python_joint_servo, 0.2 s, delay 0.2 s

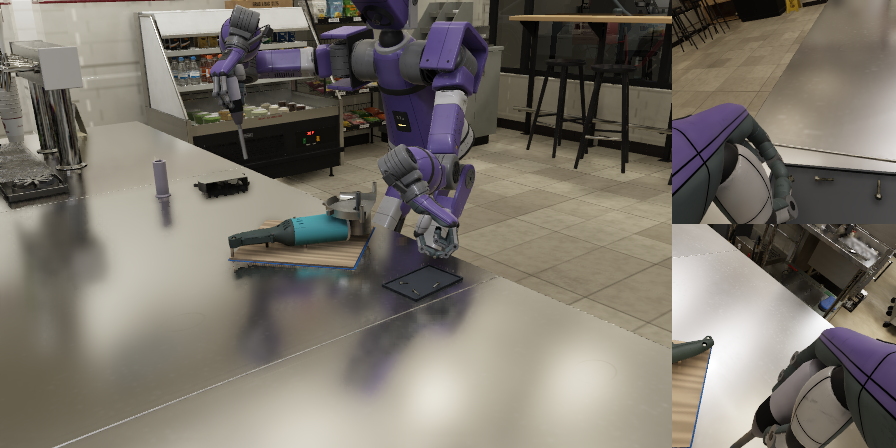R joints 111 55 -54 112 73 -93 52, 525 -202 318, -6 12 -99, 100 1 -6, 29, tips 15 23 124, 23 67 125, 6 67 125, -10 43 55. L joints 59 10 8 83 -34 -99 95, 558 429 44, 31 10 -95, 34 -94 1, 0, tips 18 -39 106, 19 -52 108, 7 -45 63, -10 -43 56. Torso joints 388. Base. Camera 1621 1036 572, -72 -60 -34, -63 78 -2
right.servo_j([1.935, 0.967, -0.948, 1.957, 1.267, -1.623, 0.906])
right.gripper.move(0.029)
right.move_thumb(0.015, 0.023, 0.124)
right.move_index(0.023, 0.067, 0.125)
right.move_middle(0.006, 0.067, 0.125)
right.move_ring(-0.010, 0.043, 0.055)
left.servo_j([1.030, 0.183, 0.144, 1.442, -0.601, -1.734, 1.654])
left.gripper.move(0.000)
left.move_thumb(0.018, -0.039, 0.106)
left.move_index(0.019, -0.052, 0.108)
left.move_middle(0.007, -0.045, 0.063)
left.move_ring(-0.010, -0.043, 0.056)
torso.move(0.388)
base.move(0.000, 0.000, 0.000)

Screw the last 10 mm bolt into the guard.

right.servo_j([1.978, 0.804, -0.983, 1.805, 1.278, -1.687, 1.258])
right.gripper.move(0.014)
right.move_thumb(0.017, 0.053, 0.114)
right.move_index(0.021, 0.053, 0.121)
right.move_middle(0.005, 0.054, 0.120)
left.servo_j([1.135, 0.218, 0.125, 1.661, -0.519, -1.934, 1.397])
left.move_thumb(0.019, -0.050, 0.100)
left.move_index(0.022, -0.040, 0.100)
left.move_middle(0.007, -0.044, 0.064)
torso.move(0.380)
